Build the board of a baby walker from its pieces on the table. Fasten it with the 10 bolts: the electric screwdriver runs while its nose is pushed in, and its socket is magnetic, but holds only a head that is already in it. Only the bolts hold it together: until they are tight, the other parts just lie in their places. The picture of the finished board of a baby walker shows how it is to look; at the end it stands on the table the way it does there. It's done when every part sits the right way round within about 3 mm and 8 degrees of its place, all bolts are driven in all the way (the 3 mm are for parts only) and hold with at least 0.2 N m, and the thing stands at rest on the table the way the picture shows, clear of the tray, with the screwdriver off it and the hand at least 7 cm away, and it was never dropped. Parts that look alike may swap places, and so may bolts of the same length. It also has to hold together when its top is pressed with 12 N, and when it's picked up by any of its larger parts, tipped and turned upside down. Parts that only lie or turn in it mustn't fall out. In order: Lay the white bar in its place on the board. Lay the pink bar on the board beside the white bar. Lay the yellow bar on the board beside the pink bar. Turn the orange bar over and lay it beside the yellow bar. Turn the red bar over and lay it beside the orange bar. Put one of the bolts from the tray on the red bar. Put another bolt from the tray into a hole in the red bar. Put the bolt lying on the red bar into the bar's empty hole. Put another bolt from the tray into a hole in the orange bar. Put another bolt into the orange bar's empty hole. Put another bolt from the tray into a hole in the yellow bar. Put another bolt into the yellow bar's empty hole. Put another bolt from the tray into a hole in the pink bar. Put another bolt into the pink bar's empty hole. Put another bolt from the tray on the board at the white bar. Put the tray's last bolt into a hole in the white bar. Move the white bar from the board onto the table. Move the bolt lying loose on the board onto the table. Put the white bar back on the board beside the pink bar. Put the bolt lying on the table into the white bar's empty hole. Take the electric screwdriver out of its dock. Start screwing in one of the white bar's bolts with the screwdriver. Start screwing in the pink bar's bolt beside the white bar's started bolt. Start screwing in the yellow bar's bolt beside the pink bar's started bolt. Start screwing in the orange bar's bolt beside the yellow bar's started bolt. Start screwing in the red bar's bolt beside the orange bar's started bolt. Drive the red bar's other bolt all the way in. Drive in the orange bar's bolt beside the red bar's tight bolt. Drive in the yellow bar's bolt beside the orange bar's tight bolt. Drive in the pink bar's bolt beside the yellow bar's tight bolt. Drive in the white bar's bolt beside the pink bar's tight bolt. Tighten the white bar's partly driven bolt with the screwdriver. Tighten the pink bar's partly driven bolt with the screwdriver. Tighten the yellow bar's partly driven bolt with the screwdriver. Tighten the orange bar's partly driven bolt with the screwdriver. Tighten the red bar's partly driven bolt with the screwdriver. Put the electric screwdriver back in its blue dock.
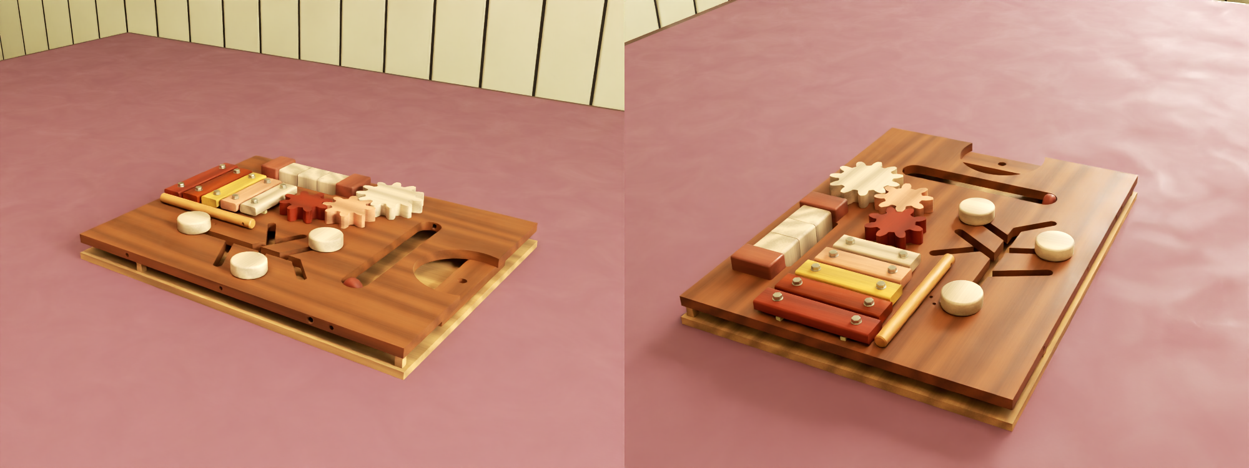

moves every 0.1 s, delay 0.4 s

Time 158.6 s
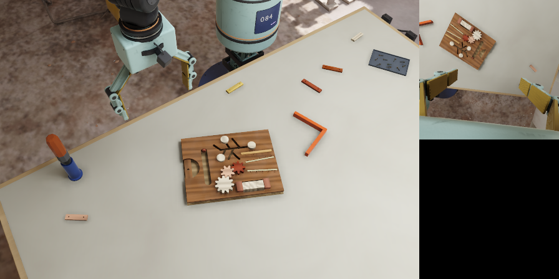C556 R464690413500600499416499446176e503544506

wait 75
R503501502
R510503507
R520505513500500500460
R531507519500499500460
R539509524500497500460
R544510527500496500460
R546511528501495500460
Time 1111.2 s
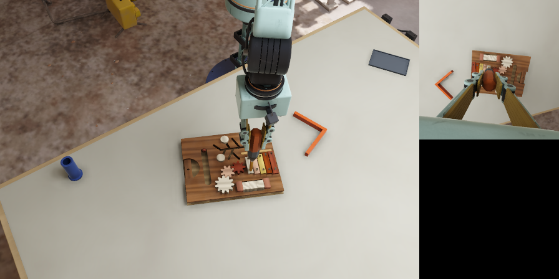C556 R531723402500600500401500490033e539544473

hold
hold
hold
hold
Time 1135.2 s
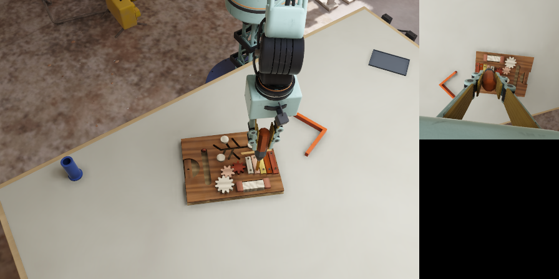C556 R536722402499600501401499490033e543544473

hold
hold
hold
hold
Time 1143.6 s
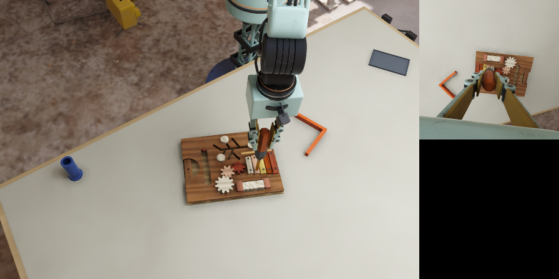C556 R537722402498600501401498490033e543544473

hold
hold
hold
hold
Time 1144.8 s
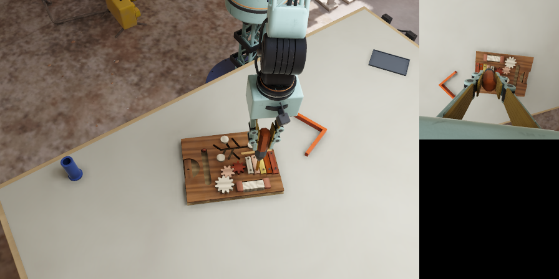C556 R537722402498600501401498490033e543544473

hold
hold
hold
hold
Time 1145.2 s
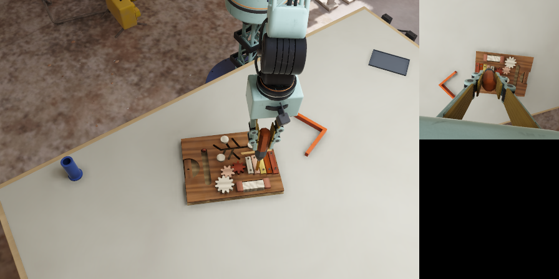C556 R537722402498600501401498490033e543544473

hold
R500499500500499500500
R500499500500495500500
R500499500500489500500
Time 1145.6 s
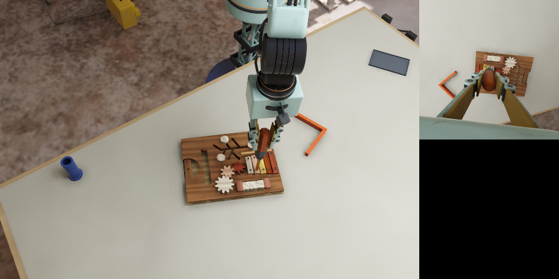C556 R537722402498600501401498490033e543544473

R501499500500484500500
R501499500500482500500
R501499500500481499500
R501499500500481499500
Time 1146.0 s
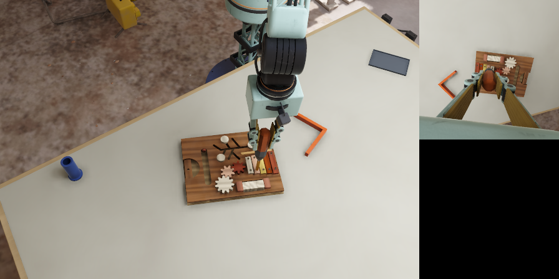C556 R537722402498600501401498487033e543544473

R500499500500481499500
R499499500500482499500
R499499500500488500500
R499500500
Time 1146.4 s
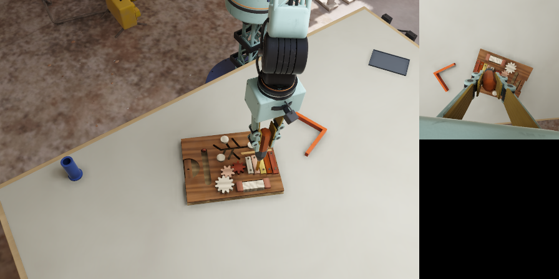C556 R537722402498600501407498463033e544544473

R499500500
R498500500500500500500
hold
R499499500500501500500
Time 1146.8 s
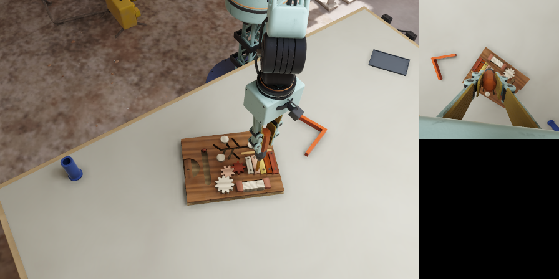C556 R537722402498600500419499442033e543544473

R500499500500507501500
R501500500500514501500
R501500500500518501500
R500500500500519501500
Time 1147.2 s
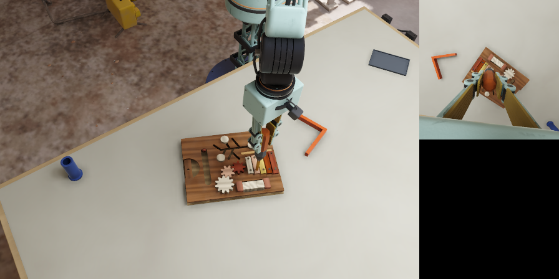C556 R537722402499600500419499441033e543544473

R500500500500520501500
R500500500500519501500
R500500500500517501500
R500500500500515500500
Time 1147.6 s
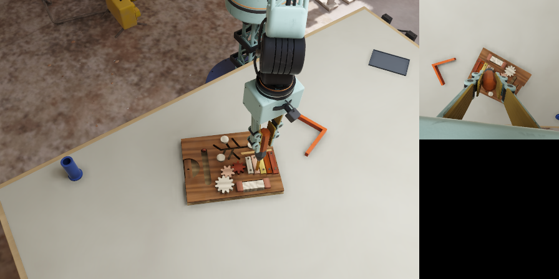C556 R537722402499600501410499456033e543544473

R500500500500510500500
hold
hold
hold
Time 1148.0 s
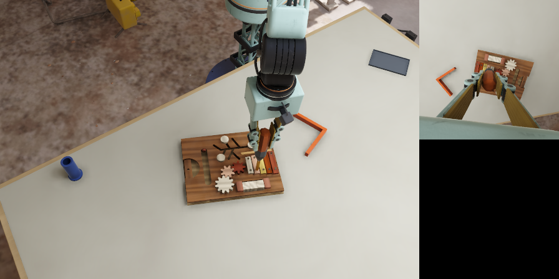C556 R537722401498600501402499481033e543544473

hold
hold
hold
hold
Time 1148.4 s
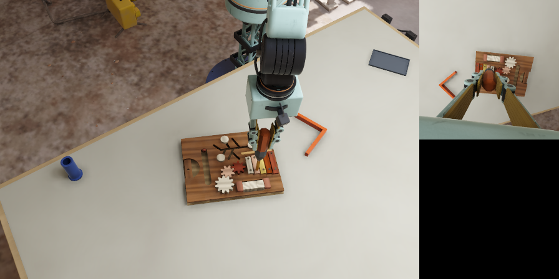C556 R537722401498600501400499490033e543544473

hold
hold
hold
hold
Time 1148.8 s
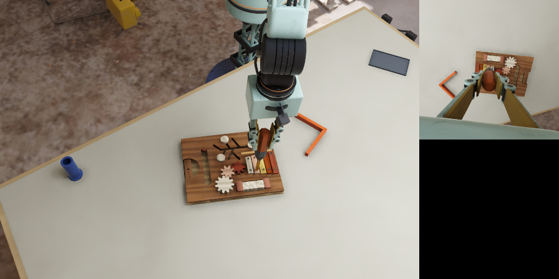C556 R537722401498600501401499490033e543544473

hold
hold
hold
hold
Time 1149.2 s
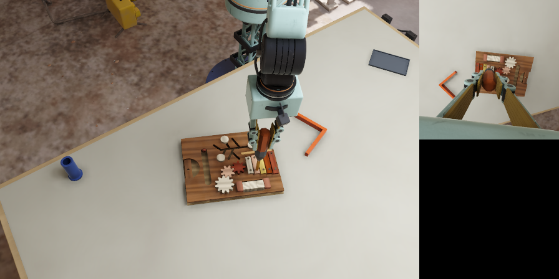C556 R537722401498600501401499490033e543544473

hold
hold
hold
hold
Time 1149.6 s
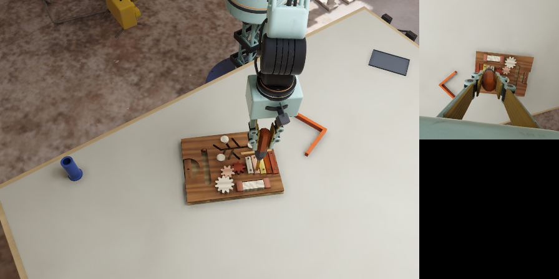C556 R537722401498600501401499490033e543544473

hold
hold
hold
hold
